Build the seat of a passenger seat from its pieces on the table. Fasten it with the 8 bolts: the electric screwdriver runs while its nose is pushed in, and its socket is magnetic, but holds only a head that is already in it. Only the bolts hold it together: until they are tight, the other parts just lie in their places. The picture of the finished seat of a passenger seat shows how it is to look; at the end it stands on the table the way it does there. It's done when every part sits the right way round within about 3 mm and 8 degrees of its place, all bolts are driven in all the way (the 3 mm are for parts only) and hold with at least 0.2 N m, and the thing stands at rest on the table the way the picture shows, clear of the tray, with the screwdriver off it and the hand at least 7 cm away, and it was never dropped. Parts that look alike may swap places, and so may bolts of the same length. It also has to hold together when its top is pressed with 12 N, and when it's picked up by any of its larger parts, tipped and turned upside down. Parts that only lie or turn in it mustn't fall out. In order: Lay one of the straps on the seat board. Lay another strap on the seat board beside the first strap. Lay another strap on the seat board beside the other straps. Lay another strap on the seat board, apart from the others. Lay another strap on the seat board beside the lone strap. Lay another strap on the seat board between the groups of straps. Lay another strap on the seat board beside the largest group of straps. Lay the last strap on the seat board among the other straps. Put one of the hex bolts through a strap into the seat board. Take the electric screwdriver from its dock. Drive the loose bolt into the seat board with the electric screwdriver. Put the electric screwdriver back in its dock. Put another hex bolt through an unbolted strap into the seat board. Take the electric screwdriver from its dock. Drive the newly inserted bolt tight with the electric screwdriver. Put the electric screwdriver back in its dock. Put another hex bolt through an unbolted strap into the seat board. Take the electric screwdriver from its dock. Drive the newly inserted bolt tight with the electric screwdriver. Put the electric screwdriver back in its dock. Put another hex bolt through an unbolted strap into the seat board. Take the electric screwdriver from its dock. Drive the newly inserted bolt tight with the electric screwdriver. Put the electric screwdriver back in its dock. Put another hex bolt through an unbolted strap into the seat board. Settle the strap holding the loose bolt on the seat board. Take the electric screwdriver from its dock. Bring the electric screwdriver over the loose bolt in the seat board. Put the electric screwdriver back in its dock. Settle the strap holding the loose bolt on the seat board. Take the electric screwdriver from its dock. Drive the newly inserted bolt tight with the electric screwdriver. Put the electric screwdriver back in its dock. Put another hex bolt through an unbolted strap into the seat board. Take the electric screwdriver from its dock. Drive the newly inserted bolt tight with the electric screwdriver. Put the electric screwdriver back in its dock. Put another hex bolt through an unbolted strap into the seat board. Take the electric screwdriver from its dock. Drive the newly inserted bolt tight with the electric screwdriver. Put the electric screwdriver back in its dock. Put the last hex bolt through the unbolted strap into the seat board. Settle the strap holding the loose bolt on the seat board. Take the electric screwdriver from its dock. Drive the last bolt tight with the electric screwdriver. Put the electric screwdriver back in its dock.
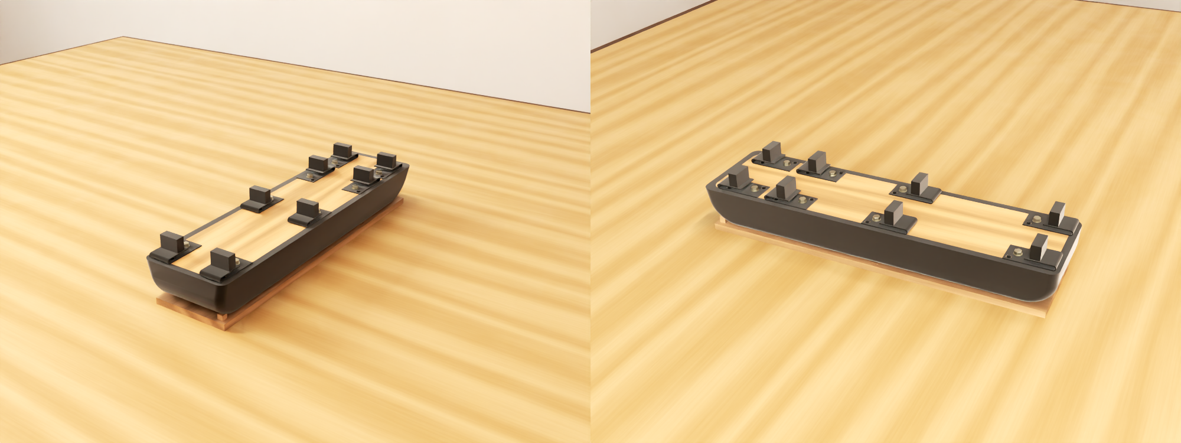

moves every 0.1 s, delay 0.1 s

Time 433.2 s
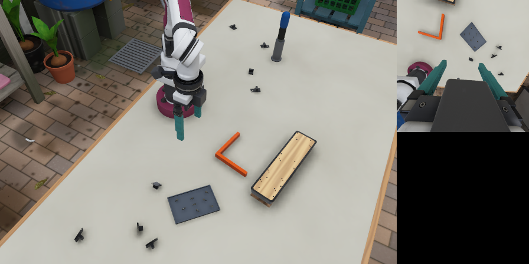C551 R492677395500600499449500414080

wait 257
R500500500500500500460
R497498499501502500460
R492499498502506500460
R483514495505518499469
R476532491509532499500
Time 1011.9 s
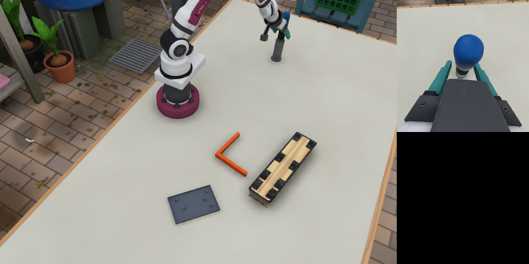C551 R592720560544577547573500432055

hold
hold
hold
R500500500500500500460
R500500500500500500460
R500500500500500500460
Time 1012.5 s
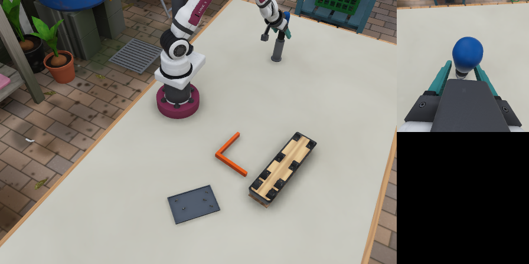C551 R592720560544576547573500432050

R500500500500500500460
R500500500500500500465
hold
hold
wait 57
R500494500
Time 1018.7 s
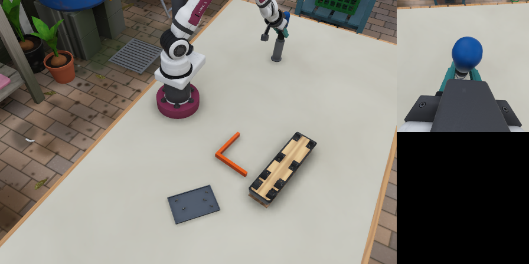C551 R592720560544576547573499432029

R501485500
R501475501
R501468501
R501463501
R501460500
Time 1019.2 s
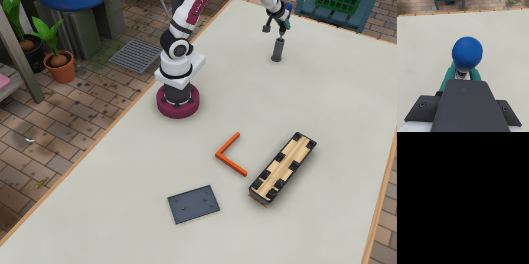C551 R592706560544576547573500432029

R499461493
R497466481
R495476468500501500500
R492490457499502501500
R492497452499503501500
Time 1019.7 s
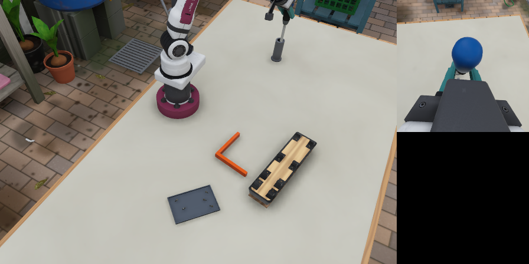C551 R589691545545576546572500431029

R493499451498505501500
R494500450498506501500
R494499448498506501500
R494498447498506501500
R494498448498506501500
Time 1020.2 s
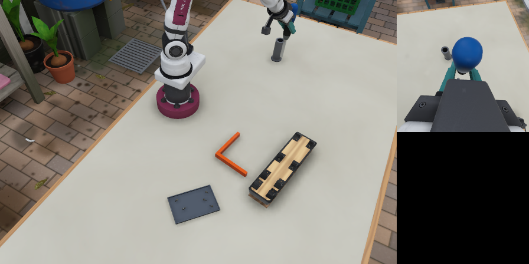C551 R585690517548578540564499424029

R494498449498506501500
R494498449499506501500
R494499448499506501500
R494500447499506501500
R494502446499506501500
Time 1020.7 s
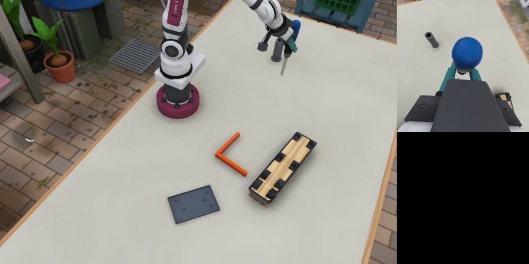C551 R582690491551579535557500418029

R494504446499506500500
R494504446499506500500
R494503445499506500500
R494502445500507500500
R494501446500507499500
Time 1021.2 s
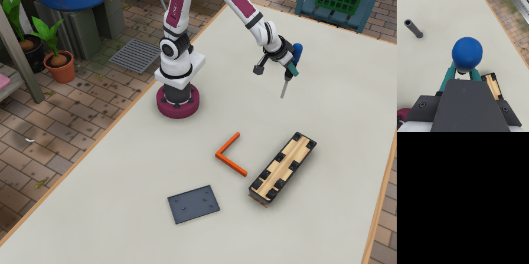C551 R577692459554579529546501411029

R493501447499506499500
R492502448499506499500
R492503449500506499500
R492504449500506498500
R492507449499506498500
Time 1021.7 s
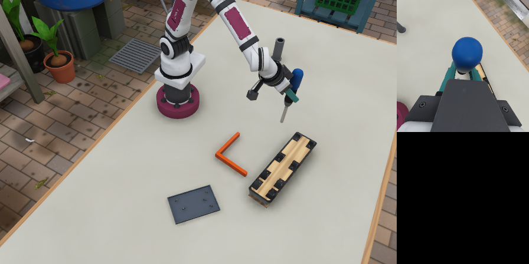C551 R572693433558578524538501407029

R493510450499505498500
R495513459500504498500
R496514469499504498500
R497511480499503499500
R499508490
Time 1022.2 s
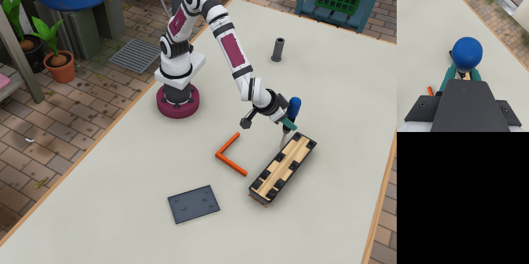C551 R569700414561577520531500405029

R500505496
hold
hold
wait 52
R500501500
R500504499
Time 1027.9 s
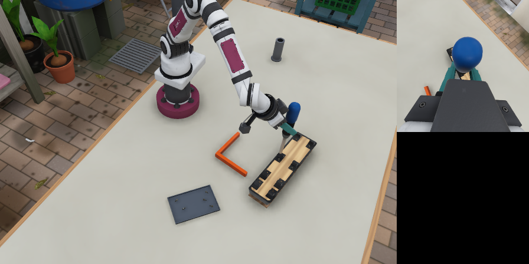C551 R569702413561576519531499405029

R500505499
R500505499
R500505499
R500505499
R500505499
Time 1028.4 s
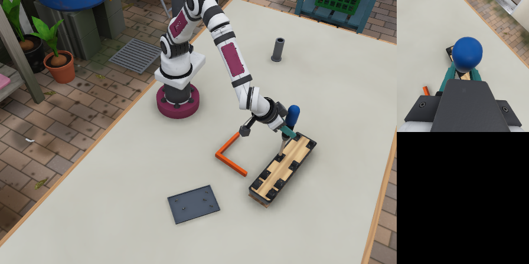C551 R569705412561576520531499405029

R500505499
R500505499
R499504498
R499502498
hold
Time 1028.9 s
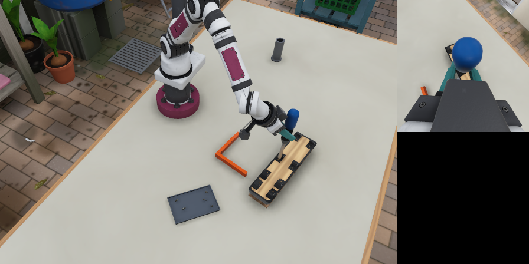C551 R569708412561576520531499405029

R500500500
R500500500
R500501500
R499501500
R499501500
hold
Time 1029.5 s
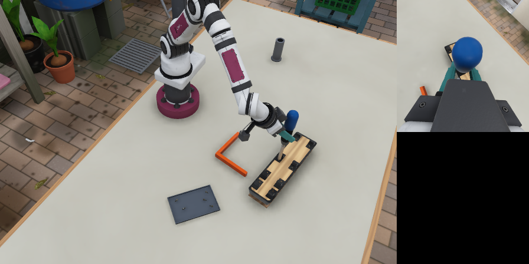C551 R569708412561576519531499405029

R500501500
hold
R500501500
R500501500
R500502500
